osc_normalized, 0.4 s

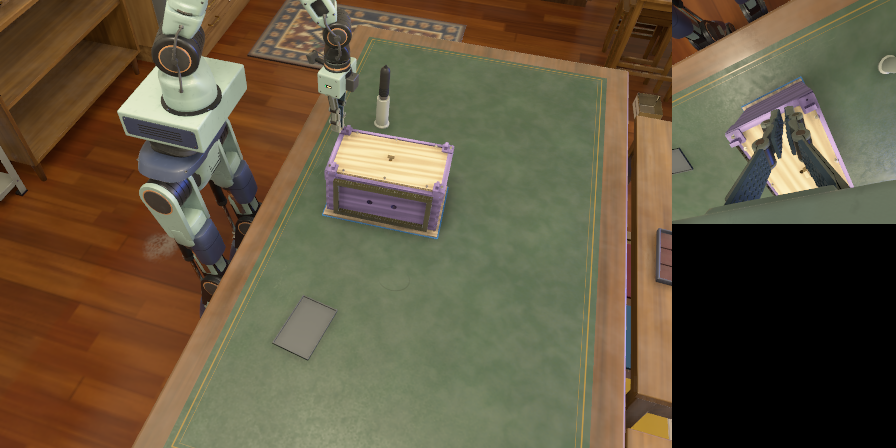R 371 123 979, 0 1 -100, 15 99 1, 6. Base. Camera 738 -1001 2000, -20 60 -77, 95 31 -1

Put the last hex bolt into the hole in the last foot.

[-0.027, 0.221, -0.100, -0.025, -0.093, 0.277, 1.00, 0.000, 0.000, 0.000]
